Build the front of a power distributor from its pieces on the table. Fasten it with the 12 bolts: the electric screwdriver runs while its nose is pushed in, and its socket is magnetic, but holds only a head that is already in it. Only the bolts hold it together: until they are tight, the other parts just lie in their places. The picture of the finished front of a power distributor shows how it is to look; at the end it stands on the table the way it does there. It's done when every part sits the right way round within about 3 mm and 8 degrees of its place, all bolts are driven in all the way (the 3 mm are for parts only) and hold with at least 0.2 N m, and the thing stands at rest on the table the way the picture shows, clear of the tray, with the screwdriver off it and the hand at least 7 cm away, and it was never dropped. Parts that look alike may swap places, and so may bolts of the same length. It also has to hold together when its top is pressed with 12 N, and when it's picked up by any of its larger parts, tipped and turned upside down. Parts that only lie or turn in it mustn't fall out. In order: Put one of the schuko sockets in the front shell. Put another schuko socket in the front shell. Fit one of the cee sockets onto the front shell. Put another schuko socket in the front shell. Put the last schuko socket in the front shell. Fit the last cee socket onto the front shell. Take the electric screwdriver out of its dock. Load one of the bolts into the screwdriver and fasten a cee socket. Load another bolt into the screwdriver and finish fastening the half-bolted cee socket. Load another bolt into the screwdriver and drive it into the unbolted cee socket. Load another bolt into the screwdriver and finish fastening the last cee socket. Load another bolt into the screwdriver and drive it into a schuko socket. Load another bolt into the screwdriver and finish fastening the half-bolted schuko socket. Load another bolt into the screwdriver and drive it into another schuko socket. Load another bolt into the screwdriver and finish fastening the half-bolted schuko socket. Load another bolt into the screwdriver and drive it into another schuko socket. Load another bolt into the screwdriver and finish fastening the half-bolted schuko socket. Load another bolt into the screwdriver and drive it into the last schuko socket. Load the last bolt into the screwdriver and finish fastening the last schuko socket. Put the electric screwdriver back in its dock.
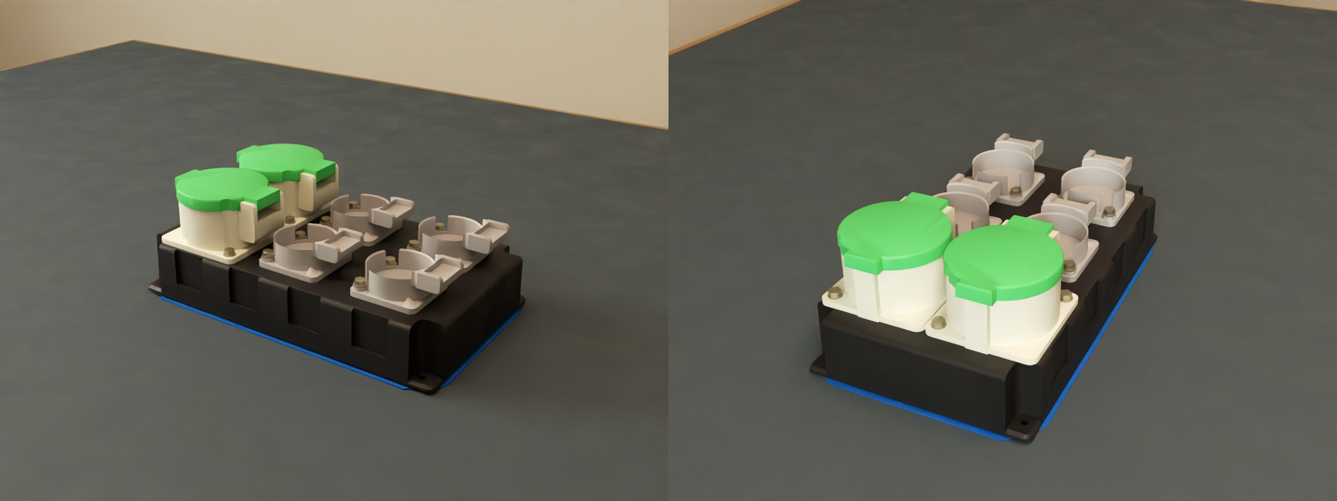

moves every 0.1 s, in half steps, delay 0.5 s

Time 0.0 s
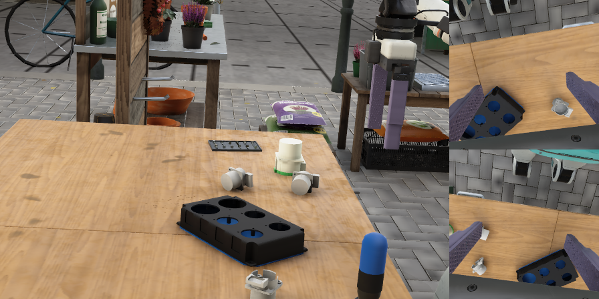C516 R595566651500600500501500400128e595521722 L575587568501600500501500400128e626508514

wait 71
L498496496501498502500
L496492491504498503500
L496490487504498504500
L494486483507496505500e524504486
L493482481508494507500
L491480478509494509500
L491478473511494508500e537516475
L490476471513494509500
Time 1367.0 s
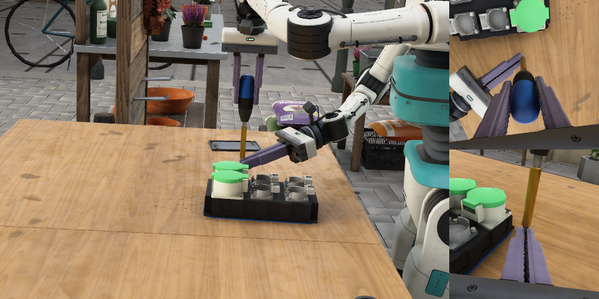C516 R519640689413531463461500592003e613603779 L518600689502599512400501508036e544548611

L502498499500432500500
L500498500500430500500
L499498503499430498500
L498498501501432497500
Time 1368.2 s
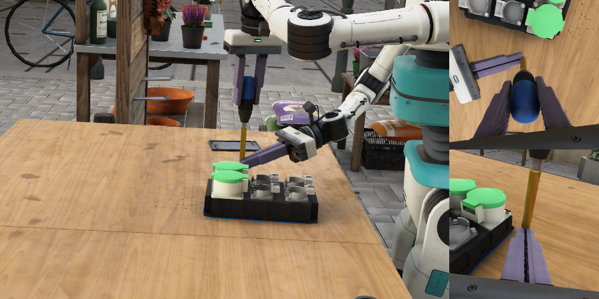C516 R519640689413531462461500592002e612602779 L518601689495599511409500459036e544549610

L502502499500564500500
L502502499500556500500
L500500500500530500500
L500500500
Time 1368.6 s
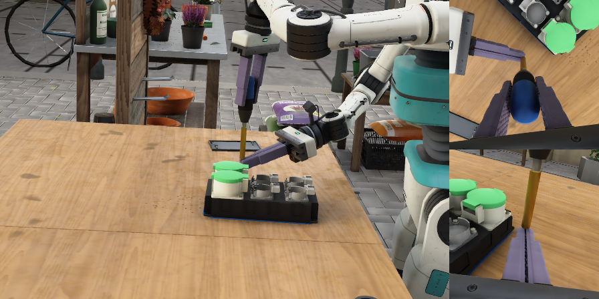C516 R519639689413531463461500592001e612602779 L519601689491599508437500423036e544548612

hold
hold
hold
hold
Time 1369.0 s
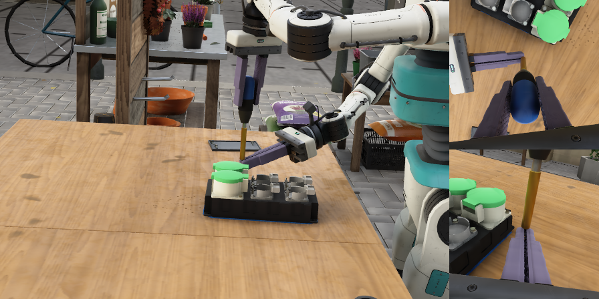C516 R519640689413531463461500592002e612602779 L518601689495599511412500453036e544549611

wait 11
R500498500501500502514
R500498500501500502508
hold
hold
hold
hold
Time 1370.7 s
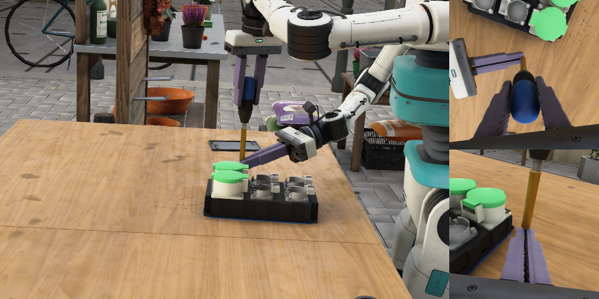C516 R519640689413531463461500592003e612602779 L518601689495599511410500456036e544549611

R503502501499500498500
R506502504 L501488497
R510498511498502496500 L501476493499502498500
R511494522494504492500 L502458481496502497500
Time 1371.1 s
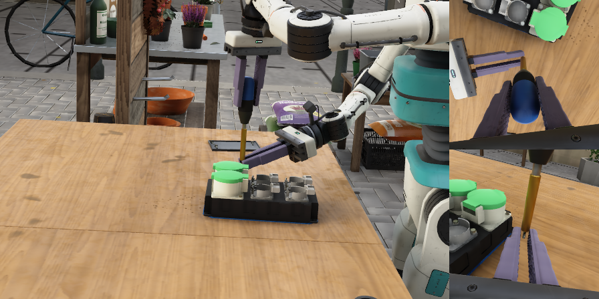C516 R519639689412530463461500592012e612602779 L518602689495599511410500456036e544549611

R506492535490506485500 L500446464494504496500
R499490547485508478500 L500438446490506494500e500460478
R491488554482510473500e489466546 L500442433491508491500e505446464
R486490558481512471505 L500462420490510489500e512444452
R485490559481514471500 L502486414488510488500e515450450
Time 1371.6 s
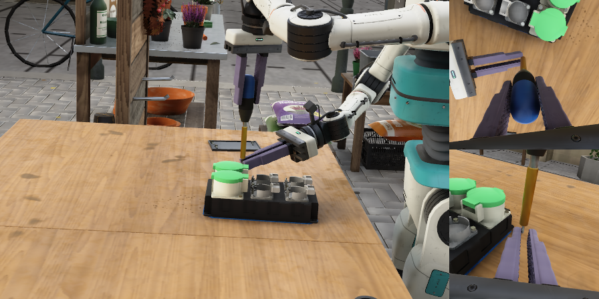C516 R520639690413531463461501592011e613602780 L519600688496599511410501457036e544548611

R486498558483516470500 L502520419489510487500e515478454
R485496559483518470500 L500538433491508491500
R486500558483518470500 L501552453493506495500
R487500560484518472497 L501554475496504496500
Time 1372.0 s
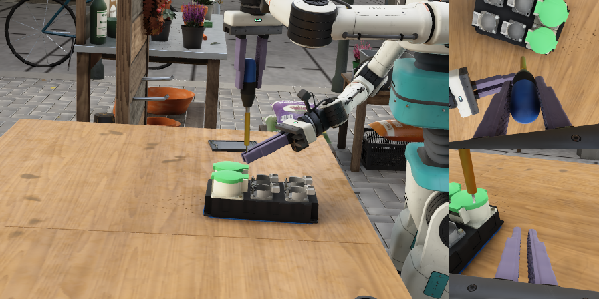C516 R520638699416541464468516593011e612597789 L519588678501600505408503460036e544540606

R487500560486520471500 L500548491
R487502560486520471500 L499538498
R489504559487520473500 L500524500
R489504559487522473500 L500512500
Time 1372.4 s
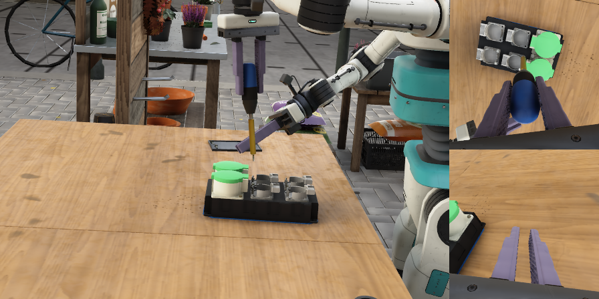C516 R517636712423554467485535593016e610588797 L519591660509600498406508467036e548534596

R489506559488524472500
R488506557488524472500
R487506560489524474500
R487506560489524474500
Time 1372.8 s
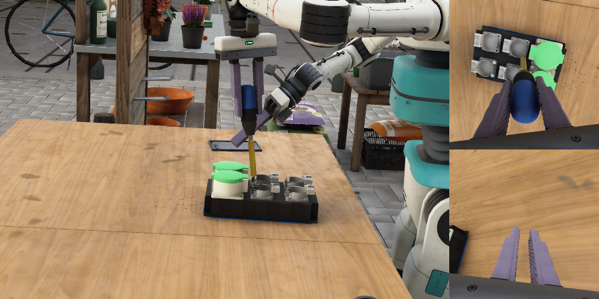C516 R514636725431566471507546588013e607579803 L519601657511599496406509468036e548540594

R488508562491526473500
R490508561492528475500
R489510559493528477500
R489512559495528476500
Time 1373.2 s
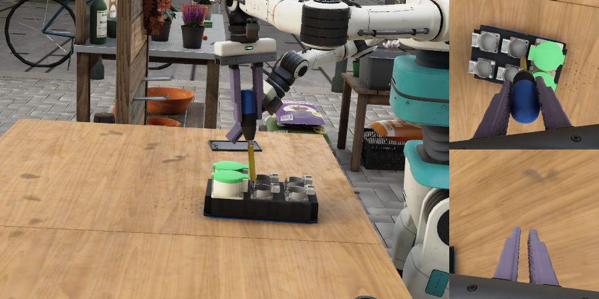C516 R511637738441577475532551580013e605573806 L519603657511599496406509468036e548541594

R491512558497528475500
R489512559497528477500
R489514559497530477500
R489516559497530477500
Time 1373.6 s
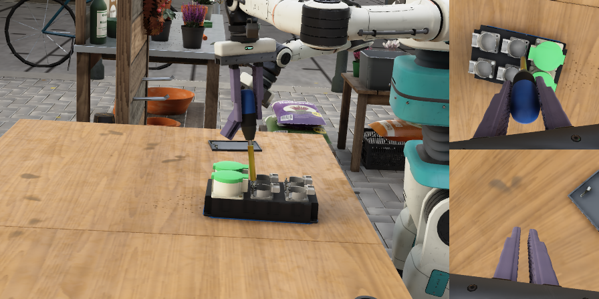C516 R509639751452585479556548568013e603570806 L519603657511599496406509468036e548541594

R489518559500530478500
R491518558501530479500
R492518555502528481500
R493516548504524485500
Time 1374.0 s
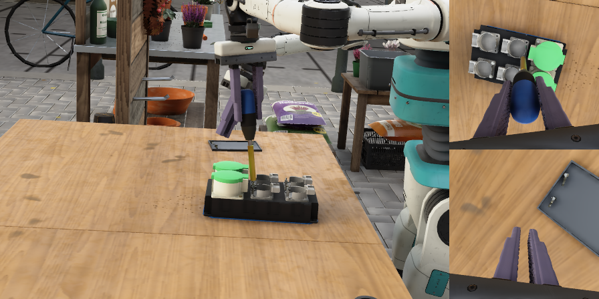C516 R506642764464592485577538552013e598569804 L519603657511599496406509468036e548541594

R493510535504518489500
R497506521502512495500
R498504510501506497500
hold
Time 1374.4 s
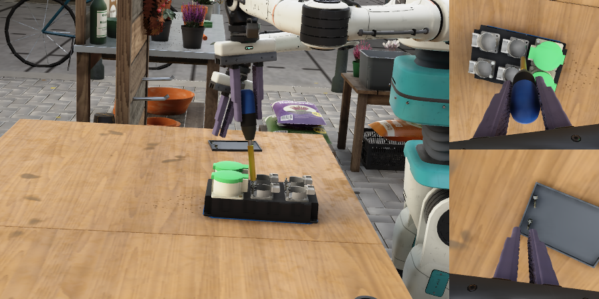C516 R504645777478597490592524532013e591568800 L519603657511599496406509468036e548541594

hold
hold
hold
hold
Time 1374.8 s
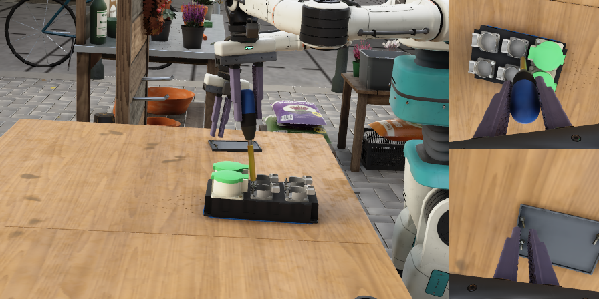C516 R503648785486599493597515519013e586568795 L519603657511599496406509468036e548541594

hold
hold
hold
hold
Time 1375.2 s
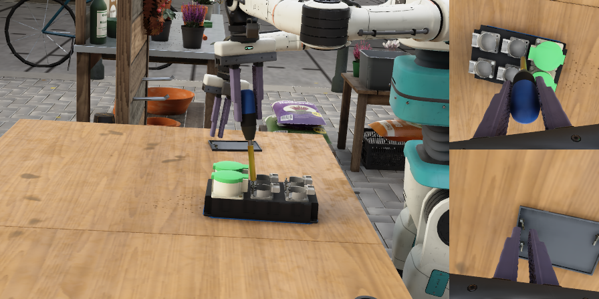C516 R503648785486599494597515518013e585568795 L519603657511599496406509468036e548541594

hold
hold
hold
hold
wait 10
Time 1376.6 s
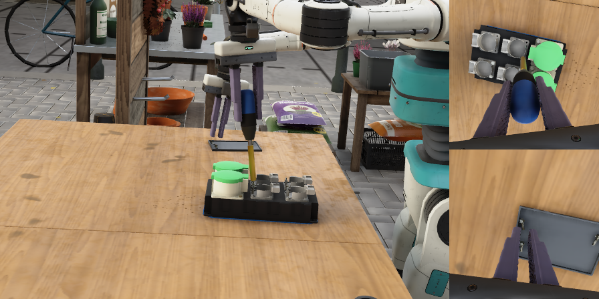C516 R503648785486599494597515518013e586568795 L519603657511599496406509468036e548541594

hold
hold
hold
hold
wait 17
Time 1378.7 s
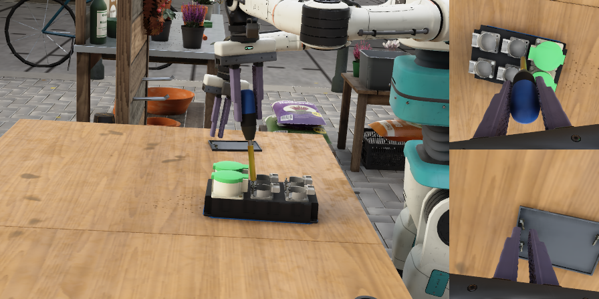C516 R503648785486599494597515518013e585568795 L519603657511599496406509468036e548541594

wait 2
R500500500500498500500
R500502500500492500500 L502502499
R500504500500484500500 L502506499
R498508501500474500500 L502508499
R497512499500468500500
R497514499500472500500 L500502500
R498514501500478500500 L498502501
R500516500500488500500
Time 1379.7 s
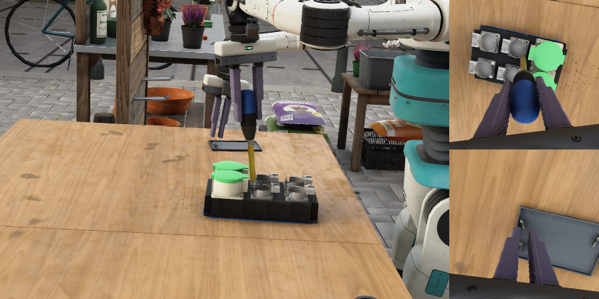C516 R503649785486599494597515520013e585568795 L519603657511599496406509468036e548541594

R500518500501496502500 L499502503501500502500
R501512502 L498502501504500503500
R500504500500500500487 L501502497507500505500
L510502488512500512500
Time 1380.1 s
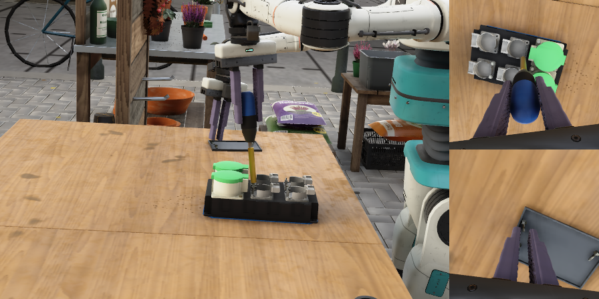C516 R502651785488599491591515540013e584568792 L519604657511599496406509468036e548541594

L521500479517500516500
L523496475520500517500
L522498476518500513500
L512498488511500508500
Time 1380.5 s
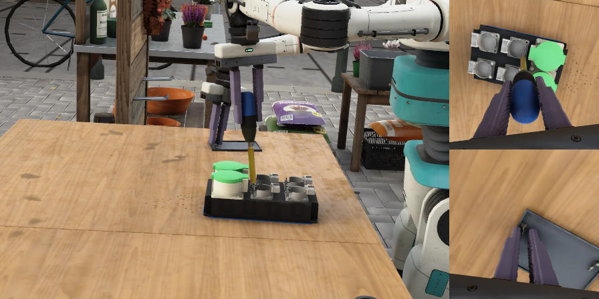C516 R502654785488599491588515545013e583570791 L519604657511599496406509468036e548541594

R501504502
L500498500
hold
L500498500
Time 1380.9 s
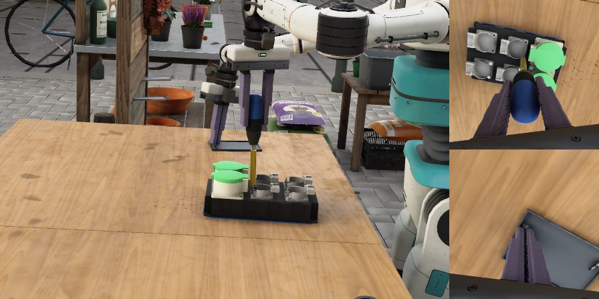C516 R502654785488599490588515545002e583570791 L523605653500600507405502469036e556543580

hold
L500500500
L500508500
L500512500
